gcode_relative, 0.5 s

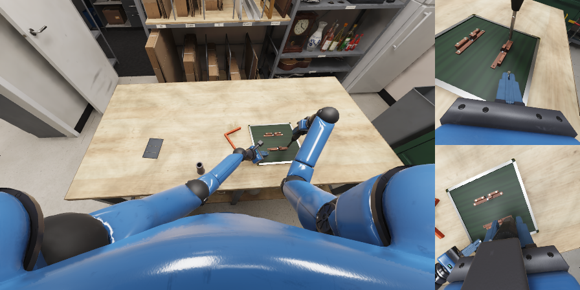R 550 -480 178, 33 -5 -94, -17 -99 0, 37. L 491 -319 40, 24 -81 -53, -96 -28 0, 2. Base. Camera 98 -4 829, 52 -3 -86, -6 -100 0

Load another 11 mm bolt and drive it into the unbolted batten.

T1 G91 G1 X0.3 Y1.9 Z-1.2 A0.0 B0.0 C0.0 S27.2
T2 G91 G1 X0.0 Y0.0 Z0.0 A0.0 B0.0 C0.0 S0.3
